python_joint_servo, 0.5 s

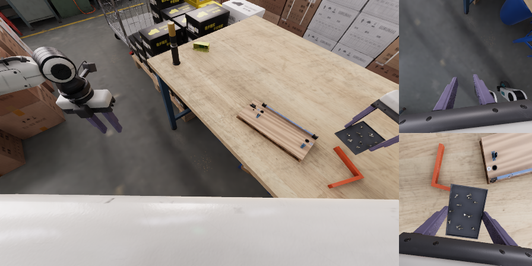R joints 89 73 -112 65 100 -69 -122, 437 -594 86, 1 1 -100, 92 40 1, 96. L joints 83 62 -98 103 84 -77 -134, 441 324 109, 0 0 -100, 7 -100 0, 44. Torso joints 393. Base. Camera 137 -1 586, 52 1 -85, 1 -100 0
right.servo_j([1.557, 1.268, -1.953, 1.142, 1.743, -1.205, -2.136])
right.gripper.move(0.096)
left.servo_j([1.449, 1.083, -1.702, 1.796, 1.462, -1.352, -2.341])
left.gripper.move(0.044)
torso.move(0.393)
base.move(0.000, 0.000, 0.000)

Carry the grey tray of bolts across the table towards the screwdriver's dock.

right.servo_j([1.547, 1.182, -1.933, 1.099, 1.741, -1.223, -2.140])
right.gripper.move(0.086)
left.servo_j([1.440, 1.169, -1.700, 1.851, 1.451, -1.342, -2.323])
base.move(0.138, 0.016, 0.240)
